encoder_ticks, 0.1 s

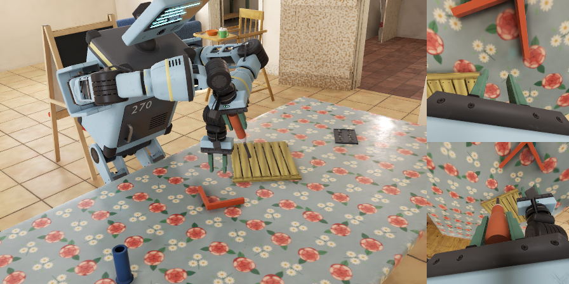R joints 135 19 -98 71 -56 74 109, 584 -19 290, -4 43 -90, -87 -46 -18, 34. L joints 131 9 -120 99 -80 60 25, 456 12 73, 1 -1 -100, -85 -52 0, 37. Torso joints 393. Base. Camera 1407 -921 810, -65 63 -43, 71 71 -4
3582,2258,932,2854,1410,2896,3293,34,3542,2153,680,3172,1137,2732,2334,37,393,0,0,2048

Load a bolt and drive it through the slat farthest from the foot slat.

3583,2257,932,2853,1410,2896,3294,0,3543,2156,680,3174,1136,2731,2334,37,393,0,5,2048
